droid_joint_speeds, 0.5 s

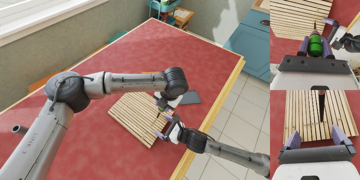R joints 33 60 -74 125 14 -24 -141, 403 -150 48, 54 66 -53, 78 -63 0, 94. L joints 86 -1 -90 87 86 -91 49, 453 -129 201, -1 1 -100, -63 -77 0, 37. Torso joints 384. Base. Head 0 58. Camera 229 0 680, 54 0 -84, 0 -100 0

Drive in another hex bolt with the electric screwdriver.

[0.00, 0.00, 0.00, 0.00, 0.00, 0.00, 0.00, 0.00, -0.02, 0.00, -0.01, 0.00, -0.02, 0.01, 0.00, 0.70, 0.000, 0.000, 0.000, 0.000, 0.00, 0.00]
